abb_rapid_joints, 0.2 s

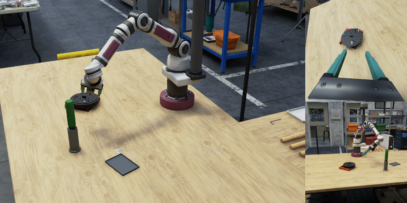R joints -21 49 80 -69 97 -53, 427 -1 902, -10 -72 -69, -90 36 -25, 60. Camera 764 1471 1605, -35 -82 -45, -92 40 -1
MoveAbsJ [-20.9,49.2,80.0,-69.2,96.7,-52.9], vmax, fine, tool0;
g_MoveTo 60.2;

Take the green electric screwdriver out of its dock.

MoveAbsJ [-20.6,46.1,78.8,-61.9,93.4,-49.7], vmax, fine, tool0;
